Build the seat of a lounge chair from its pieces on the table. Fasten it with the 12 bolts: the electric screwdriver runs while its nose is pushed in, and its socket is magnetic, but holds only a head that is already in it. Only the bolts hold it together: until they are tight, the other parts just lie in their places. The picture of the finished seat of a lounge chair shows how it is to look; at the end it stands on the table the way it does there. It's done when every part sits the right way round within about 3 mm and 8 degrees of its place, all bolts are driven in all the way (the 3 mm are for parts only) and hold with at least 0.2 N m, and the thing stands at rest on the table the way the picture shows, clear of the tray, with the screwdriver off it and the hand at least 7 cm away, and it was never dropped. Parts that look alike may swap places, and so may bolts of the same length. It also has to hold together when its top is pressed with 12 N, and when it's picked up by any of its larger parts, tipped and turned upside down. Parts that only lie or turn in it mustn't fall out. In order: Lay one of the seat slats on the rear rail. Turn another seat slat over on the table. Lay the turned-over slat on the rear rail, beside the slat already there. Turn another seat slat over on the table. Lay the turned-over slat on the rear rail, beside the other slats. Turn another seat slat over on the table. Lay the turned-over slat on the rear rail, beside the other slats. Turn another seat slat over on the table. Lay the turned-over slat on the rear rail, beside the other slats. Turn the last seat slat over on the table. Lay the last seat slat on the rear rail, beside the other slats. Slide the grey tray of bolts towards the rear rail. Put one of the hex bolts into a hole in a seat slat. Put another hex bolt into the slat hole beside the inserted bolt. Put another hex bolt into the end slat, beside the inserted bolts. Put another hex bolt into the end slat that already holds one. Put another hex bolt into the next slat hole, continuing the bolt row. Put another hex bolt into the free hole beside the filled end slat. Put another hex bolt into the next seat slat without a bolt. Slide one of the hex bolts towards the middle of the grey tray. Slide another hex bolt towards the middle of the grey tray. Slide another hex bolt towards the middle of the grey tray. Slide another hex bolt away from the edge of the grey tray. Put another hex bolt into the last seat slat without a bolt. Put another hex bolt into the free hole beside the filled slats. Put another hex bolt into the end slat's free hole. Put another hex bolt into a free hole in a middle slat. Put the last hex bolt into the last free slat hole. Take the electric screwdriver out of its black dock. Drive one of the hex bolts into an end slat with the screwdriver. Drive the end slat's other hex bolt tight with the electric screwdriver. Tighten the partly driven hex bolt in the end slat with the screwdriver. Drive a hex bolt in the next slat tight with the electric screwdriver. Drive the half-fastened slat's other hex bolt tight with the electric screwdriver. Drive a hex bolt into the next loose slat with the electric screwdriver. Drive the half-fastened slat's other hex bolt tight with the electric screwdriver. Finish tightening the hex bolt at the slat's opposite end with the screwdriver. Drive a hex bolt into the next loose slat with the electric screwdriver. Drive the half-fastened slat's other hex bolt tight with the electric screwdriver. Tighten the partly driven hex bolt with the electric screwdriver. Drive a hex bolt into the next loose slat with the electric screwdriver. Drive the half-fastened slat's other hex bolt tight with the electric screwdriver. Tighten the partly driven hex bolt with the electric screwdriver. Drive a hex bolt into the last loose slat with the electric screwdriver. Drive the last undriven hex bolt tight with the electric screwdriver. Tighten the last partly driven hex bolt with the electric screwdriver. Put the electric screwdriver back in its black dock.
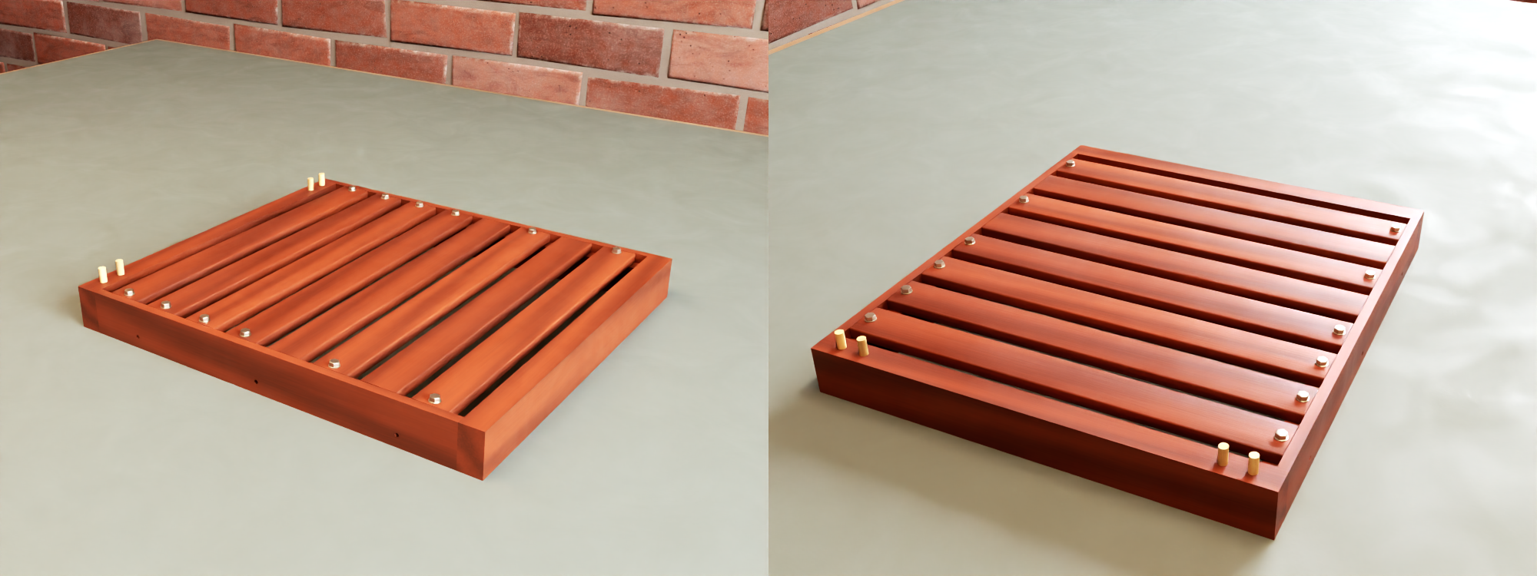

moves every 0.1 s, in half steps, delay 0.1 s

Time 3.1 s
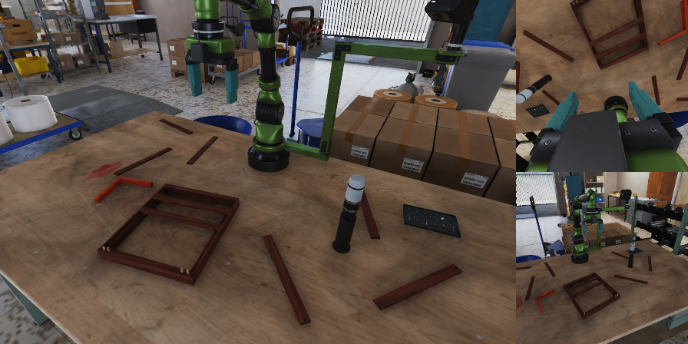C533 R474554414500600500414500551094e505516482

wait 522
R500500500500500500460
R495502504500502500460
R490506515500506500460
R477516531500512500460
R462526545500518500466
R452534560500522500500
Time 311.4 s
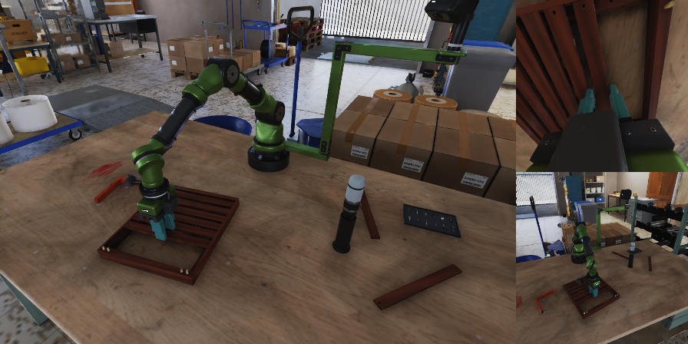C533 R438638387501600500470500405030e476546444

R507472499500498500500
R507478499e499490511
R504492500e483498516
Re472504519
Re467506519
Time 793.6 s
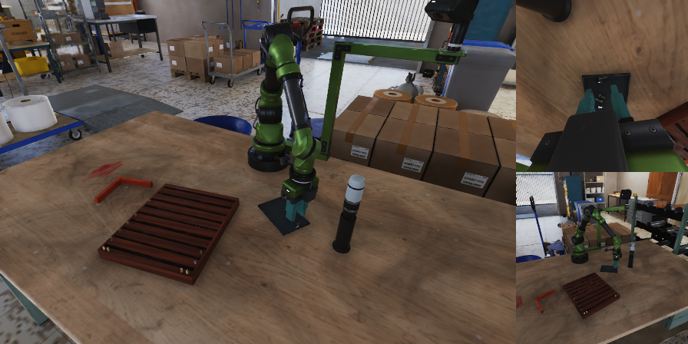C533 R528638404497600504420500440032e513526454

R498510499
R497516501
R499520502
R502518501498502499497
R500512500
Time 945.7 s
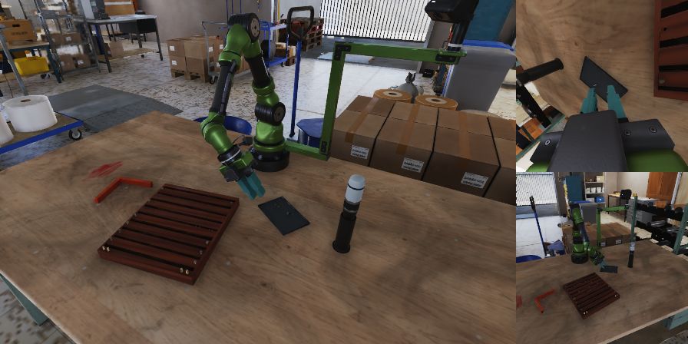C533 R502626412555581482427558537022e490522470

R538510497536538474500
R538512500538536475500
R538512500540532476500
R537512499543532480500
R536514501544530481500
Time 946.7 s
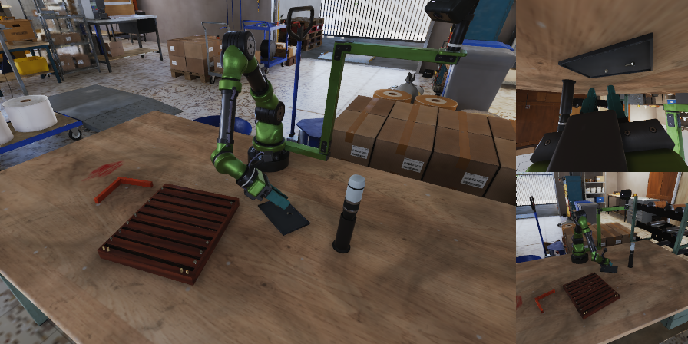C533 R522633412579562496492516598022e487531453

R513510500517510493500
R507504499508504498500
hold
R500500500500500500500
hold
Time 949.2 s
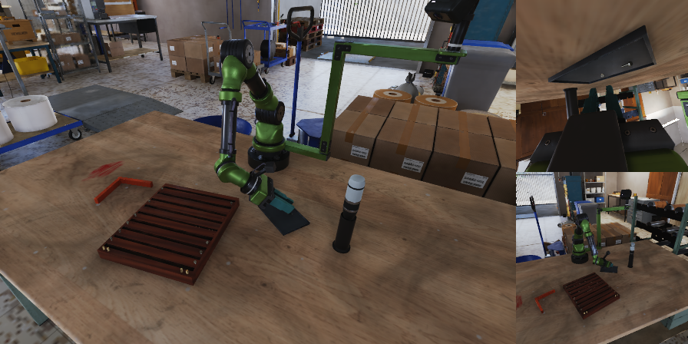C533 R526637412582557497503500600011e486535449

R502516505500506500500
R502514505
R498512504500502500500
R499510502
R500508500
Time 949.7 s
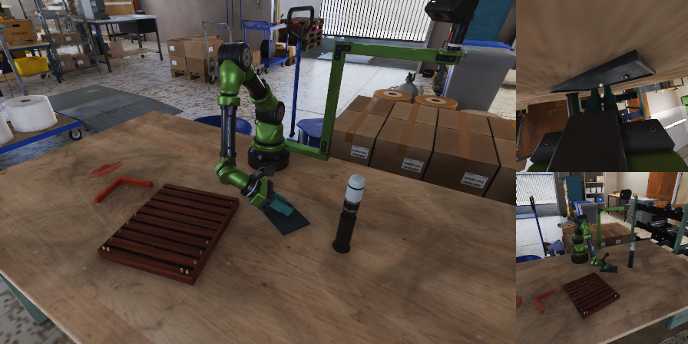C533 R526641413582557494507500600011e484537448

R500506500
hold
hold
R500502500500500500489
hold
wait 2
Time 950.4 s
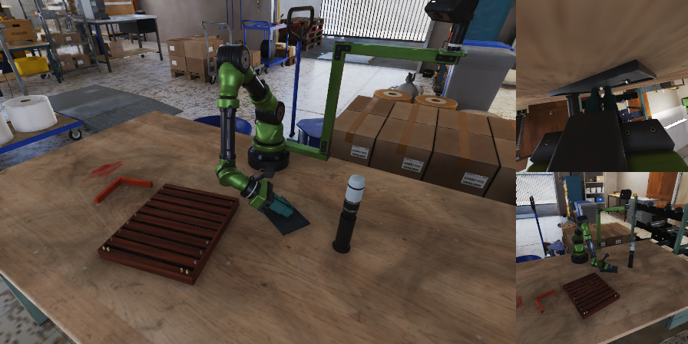C533 R526642413582557494507500600011e484538447

hold
hold
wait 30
R502496501
R502490501
R500480500499500502500
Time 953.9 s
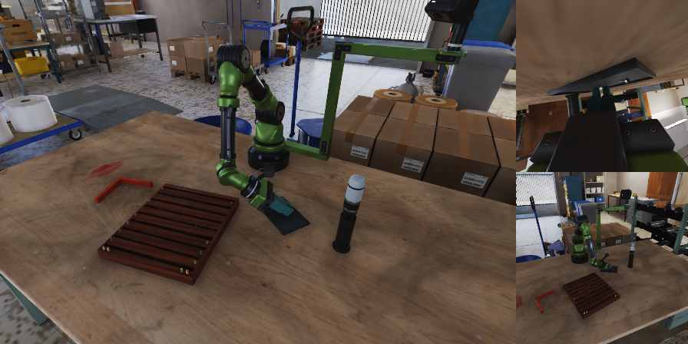C533 R526642413582557494507500600006e484538447

R497472496498500504500
R490464488496500512500
R480458478491500520500
R463458467488500532500
R451460460485500542500
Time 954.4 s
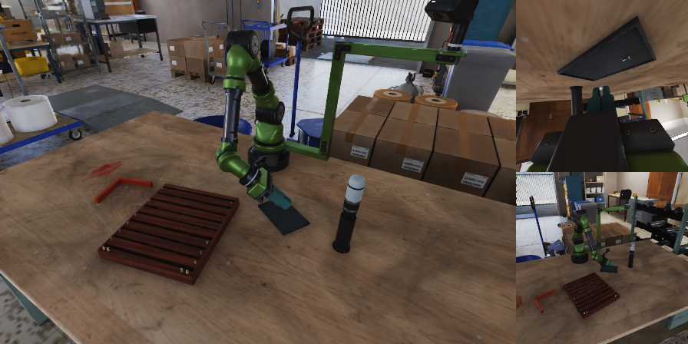C533 R522633410574567490507506600006e490530454

R442466455483498548500
R434474449485498553500
R427484450489498555500
R423492454492496557500
R417498460497494557500
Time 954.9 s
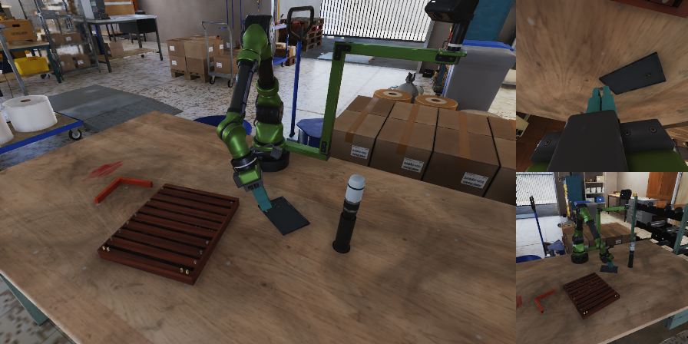C533 R504625397535592481498521598006e501522464

R413502463501492557500
R413508467507492556500
R415512473511494556500
R421518478512494550500
R432520482512494541500
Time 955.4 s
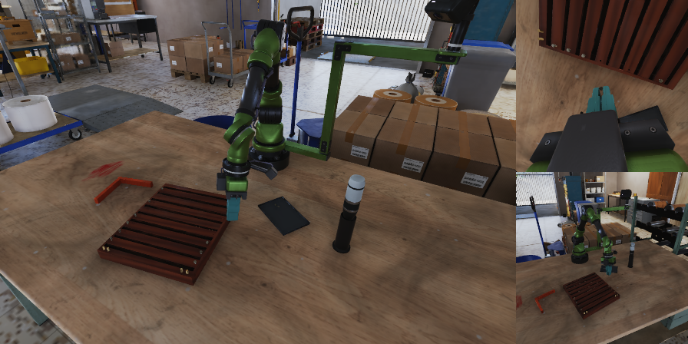C533 R481626387485598486482511598006e509525457

R451518490510496528500
R471512496507498517500
R487506500
R497504501
R499502502502500501500
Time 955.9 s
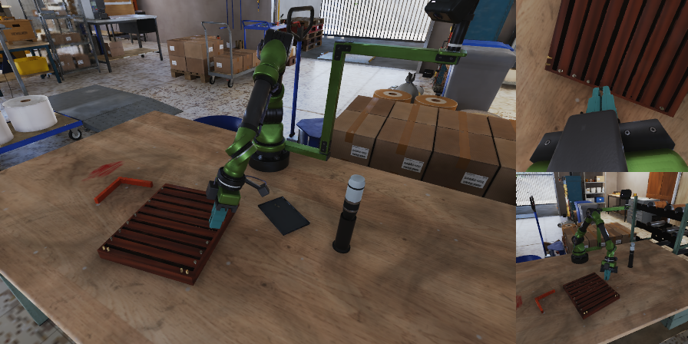C533 R471630385467594492478501598006e513530449

hold
R502500501
hold
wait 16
R500502500
R501508503
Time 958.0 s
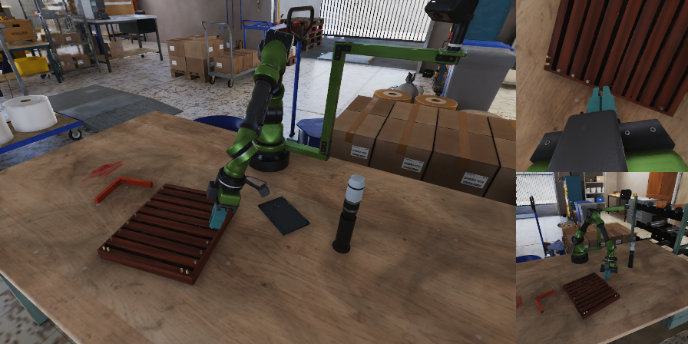C533 R472630385466594492478500598006e513530448

R502516505
R503524504
R504524502
R502518501
R501510498
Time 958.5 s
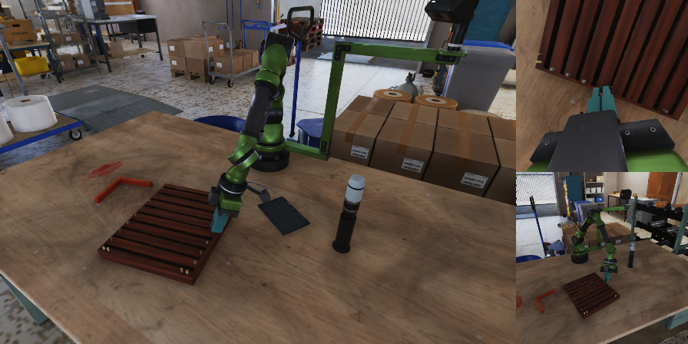C533 R472635386466594493478500598006e514531447

hold
R500502500
R500502500
R500504500
hold
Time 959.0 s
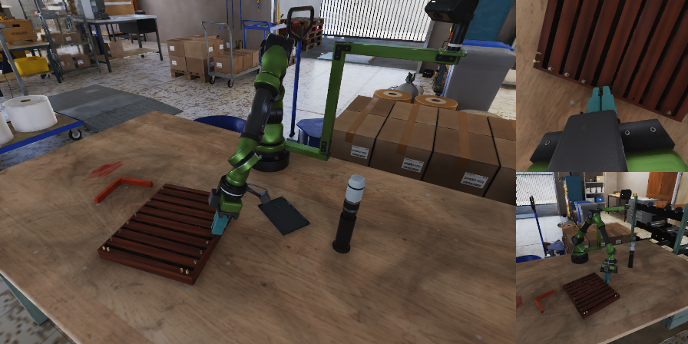C533 R472636386466594492478500598006e514532446

hold
hold
R500502500
R499504502
R499506502
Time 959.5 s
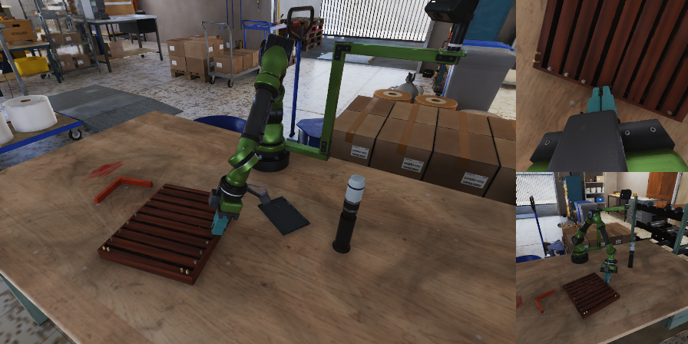C533 R472636386466594492478500598006e514532446

hold
hold
hold
hold
hold
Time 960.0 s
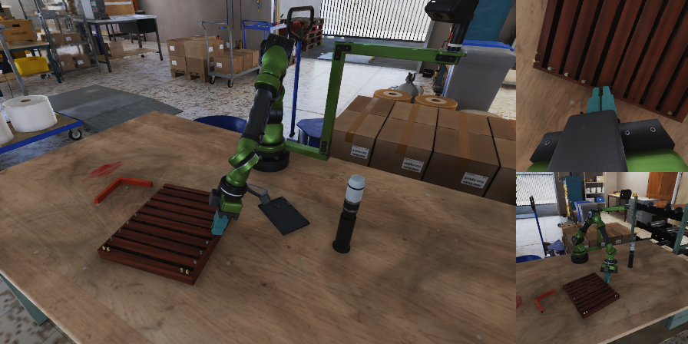C533 R472636386466594492478500598006e514532446

hold
hold
hold
hold
R497502501
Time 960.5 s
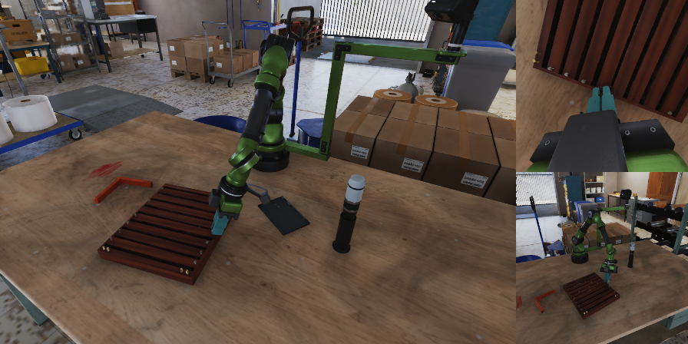C533 R472636386466594492478500598006e514532446

R497500501
R499496502
R502494501
hold
hold
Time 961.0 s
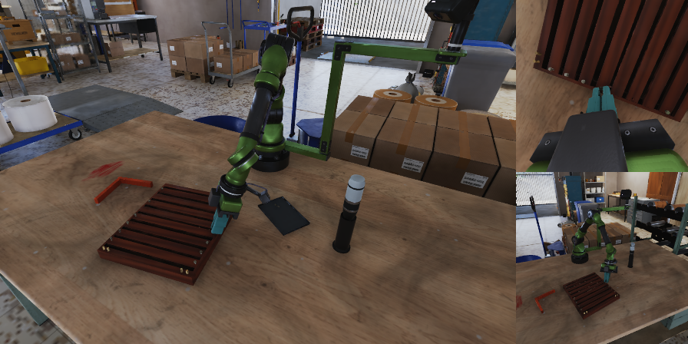C533 R472636386466594493478500598006e514532446

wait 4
R500502500
R500504500
R500506500
hold
R500504500
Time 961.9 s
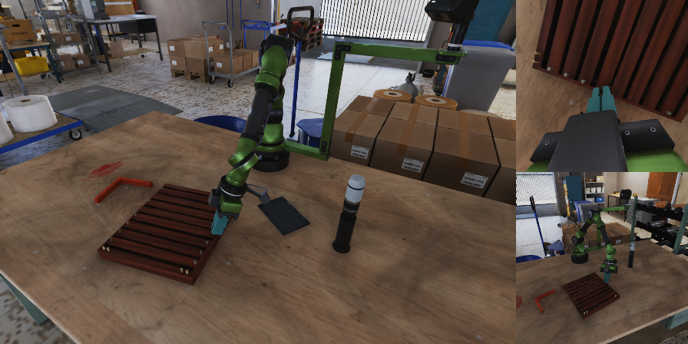C533 R472636386466594493478500598006e514532446

R500506500
hold
hold
hold
hold
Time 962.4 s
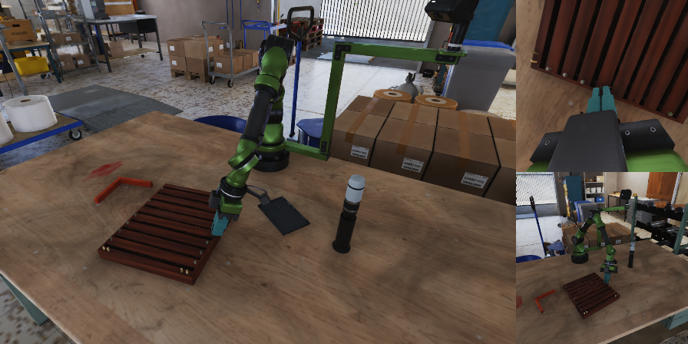C533 R472637386466594493478500598006e514533445

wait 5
R499500497
hold
R499500497
hold
hold
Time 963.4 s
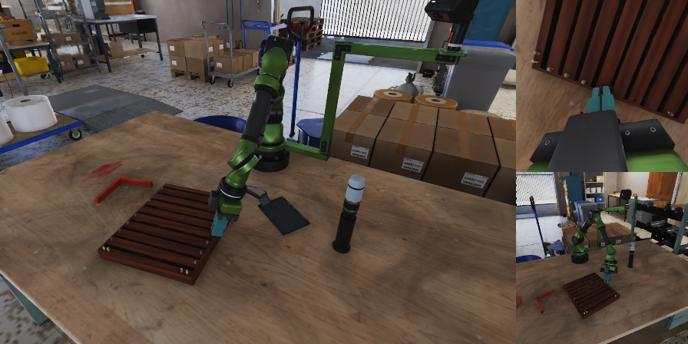C533 R472637386466594493478500598006e514533445

hold
hold
hold
R500500500500502500514
R500500500500502500505
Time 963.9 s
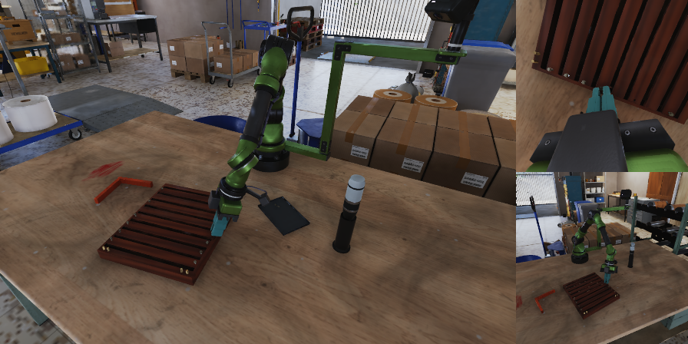C533 R472637386466594493478500598006e514533445

hold
hold
hold
hold
hold
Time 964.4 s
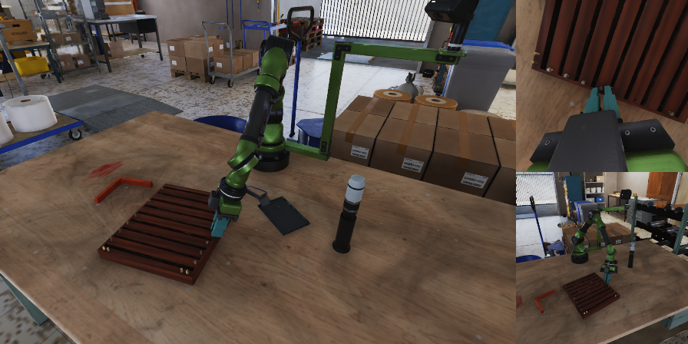C533 R472637386466594493479500598011e514533445

hold
hold
hold
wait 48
R500498500
R500494500
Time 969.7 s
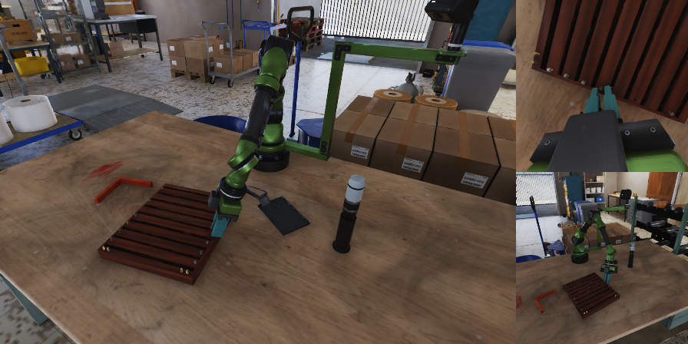C533 R472637386466594493479500598011e514533445

R502488501
R504478502498500499500
R511472506497504496511
R526468514493510492500
R544470524490518485500
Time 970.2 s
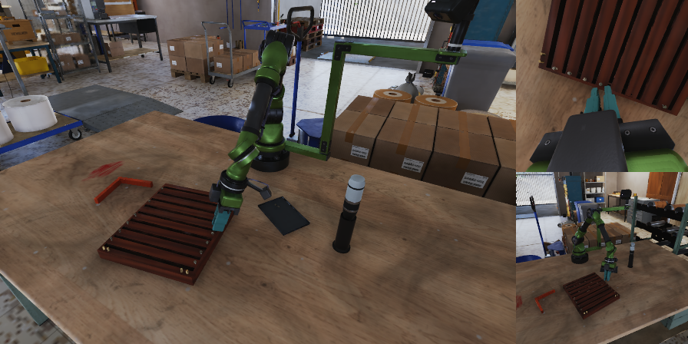C533 R474632387468594492481502598011e514530448

R559478534486526479500
R570488542486532475500
R577496550486534470500
R581504557488538467500
R581512561493540467500
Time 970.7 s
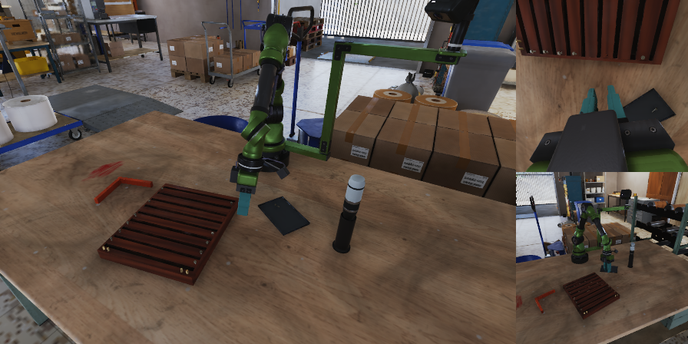C533 R492628398488598485512516598022e514522462

R576520566497538467500
R572526568500538466500
R564528566502538467500
R552528555503532472500
R538524543505524478500
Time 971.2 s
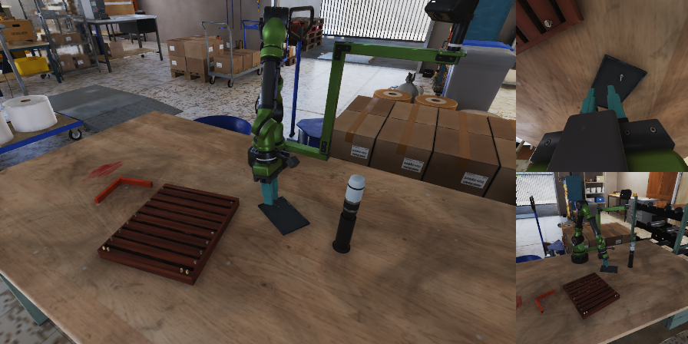C533 R512634416513598483550508586022e513517474

R523516528504514484500
R512510516502508492500
R505506507502504496500
hold
hold
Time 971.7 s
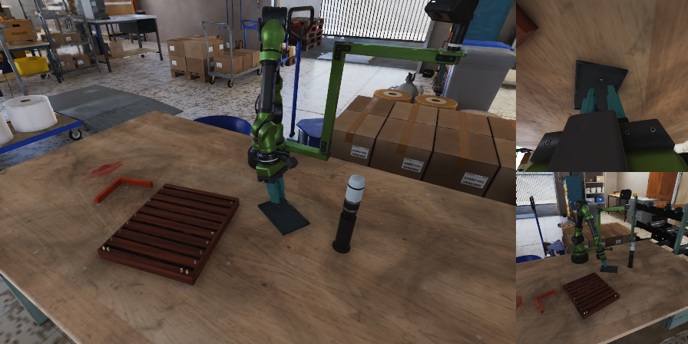C533 R517638422521597484560500580022e512517474

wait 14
R500500500500500500497
R499504497
R499508497
R500514500500498500500
R501518503500498500497
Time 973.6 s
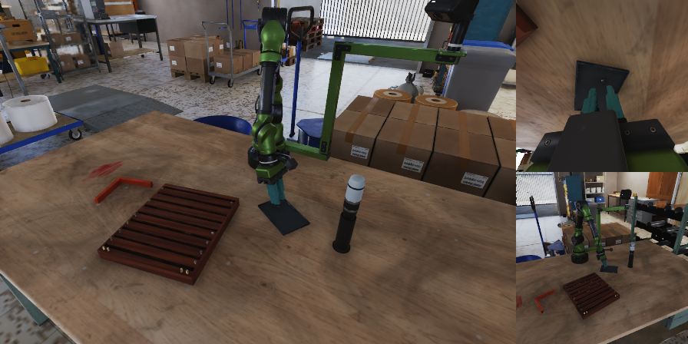C533 R517639421521597484560500580019e512518472

R503518504
R503516504500498500497
R501512503
R499508502
hold
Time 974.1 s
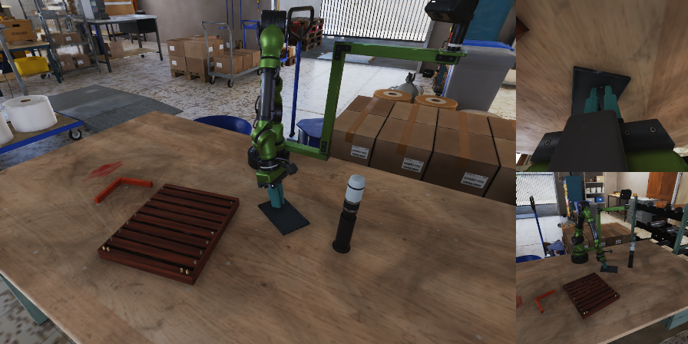C533 R517643422521597485558500581013e511519468

R502504501
R502504501
R500504500500500500503
hold
R498502499
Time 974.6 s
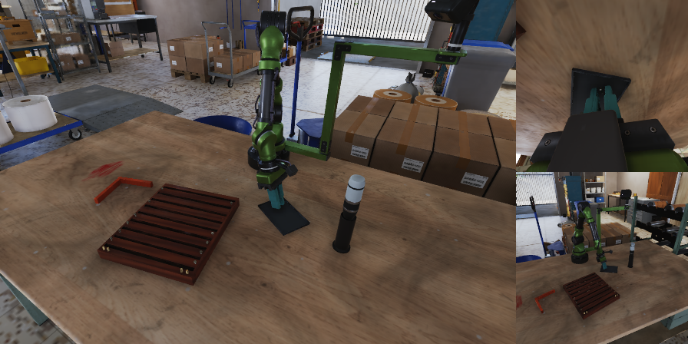C533 R517644422521597485558500581013e511520467

R500502500500500500497
R500500500500500500497
hold
R500500500500500500497
R500500500500500500497
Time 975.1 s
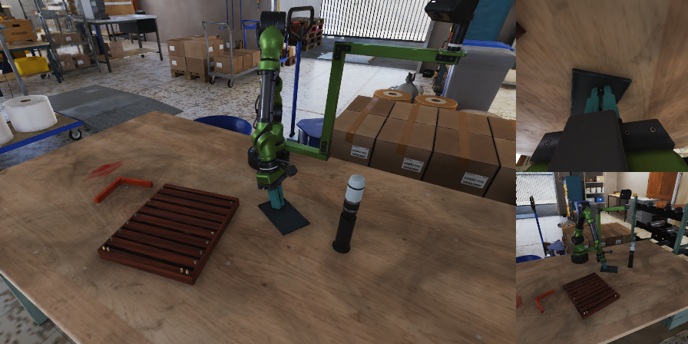C533 R517644422521597485558500581010e511520467

R500500500500500500497
hold
hold
R500500500500500500497
R500500500500500500497
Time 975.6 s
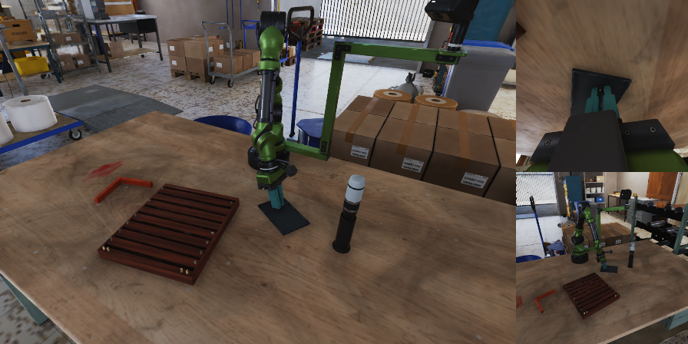C533 R517644422521597485558500581010e511520467

hold
hold
R500500500500500500506
R500500500500500500506
hold
hold
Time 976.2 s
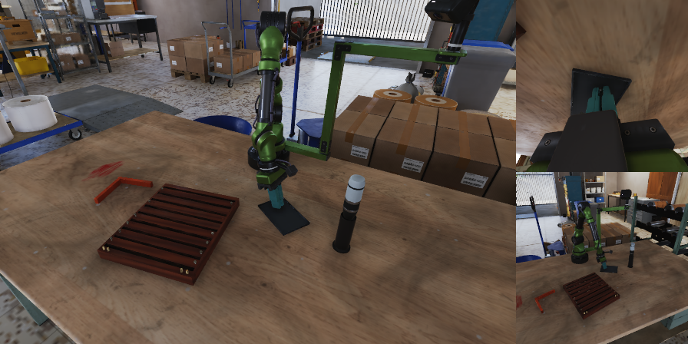C533 R517644422521597485558500581007e511520467

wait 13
R500498500
R500496500
R500494500
R500492500
R501490498
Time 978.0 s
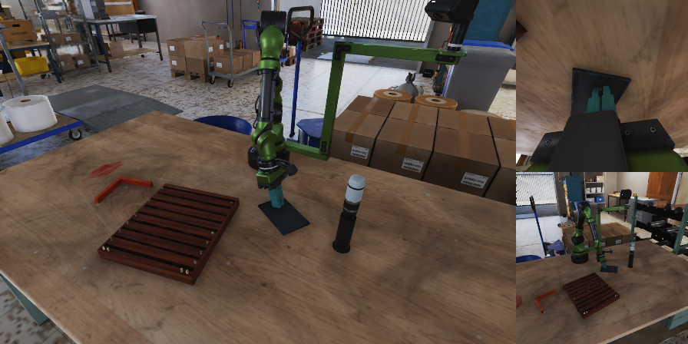C533 R517644422521597485558500581006e511519467

R501490498
R500494500
R500496500
hold
hold
